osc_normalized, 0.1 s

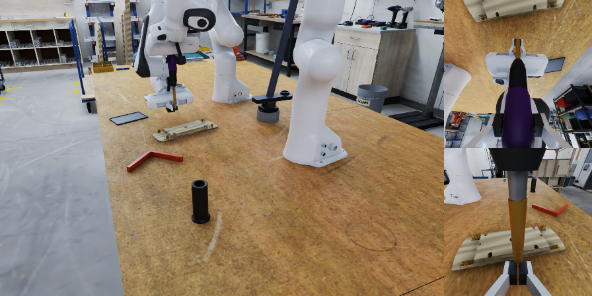R 402 -90 79, -4 96 -26, 100 4 0, 2. L 402 -79 281, 4 -48 -88, 100 9 0, 34. Camera 692 1173 509, -33 -84 -44, -93 37 0

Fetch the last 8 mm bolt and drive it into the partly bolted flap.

[0.000, 0.000, 0.000, 0.000, 0.000, 0.000, 0.66, 0.000, 0.000, 0.000, 0.000, 0.000, 0.000, 1.00]
